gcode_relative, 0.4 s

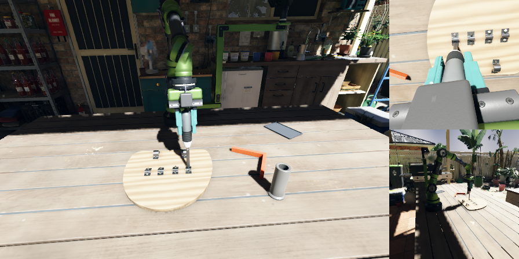R 420 35 167, 17 1 -99, 9 -100 0, 32. Camera 906 29 422, -88 5 -47, 7 100 -2

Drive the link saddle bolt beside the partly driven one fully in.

G91 G1 X0.0 Y0.1 Z-1.9 A0.0 B0.0 C0.0 S0.4
